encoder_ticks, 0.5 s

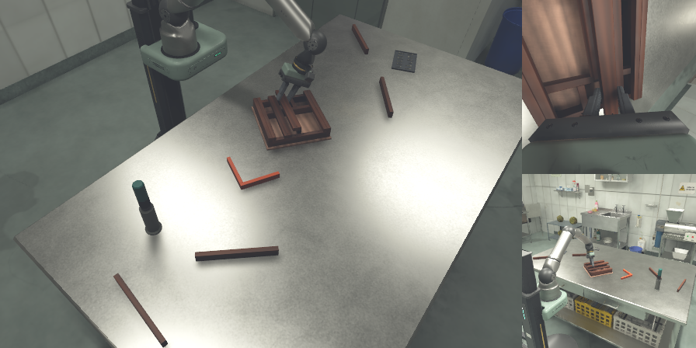R joints -8 46 -2 81 -19 72 52, 593 -5 72, -24 -36 -90, -54 -72 44, 29. Torso joints 430. Base. Camera 1244 -930 933, -42 51 -75, 77 64 0
1952,2571,2025,2965,1835,2864,2644,29,430,0,0,2048

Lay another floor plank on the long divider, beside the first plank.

1960,2593,2028,2954,1842,2864,2633,20,430,0,0,2048
